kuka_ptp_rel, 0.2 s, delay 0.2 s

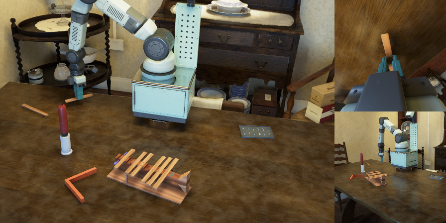R joints 91 50 -1 119 4 11 -51, -19 -434 52, -1 0 -100, -71 -71 1, 16. Camera 1684 339 1072, -84 -16 -51, -21 98 4

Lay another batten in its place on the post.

PTP_REL {A1 -5.51, A2 -3.19, A3 -0.06, A4 5.13, A5 0.48, A6 -1.73, A7 1.95}
GRIP(0.0)
